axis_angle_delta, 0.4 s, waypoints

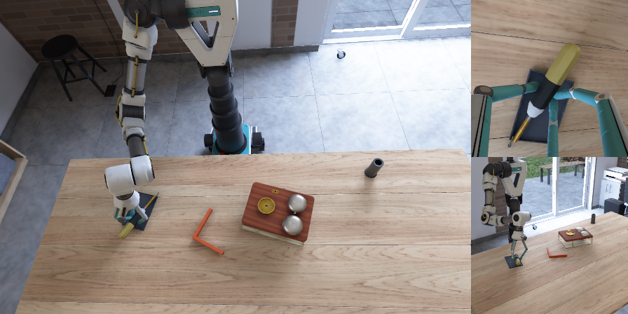R 597 -324 803, 13 -23 -97, -43 -89 15, 18, tips 0 -25 198, 4 10 195, -4 10 195. Base. Camera 908 167 1808, -49 -9 -86, -2 100 -9

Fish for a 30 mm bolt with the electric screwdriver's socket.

position: -0.2 0.1 0.3; rotation: -0.86 0.44 -0.26 9.7; gripper: 2.0; thumb: 0.0 3.3 -1.2; index: -2.2 -2.1 -1.4; middle: 2.2 -2.1 -1.4
base: 0.0 0.0 0.0
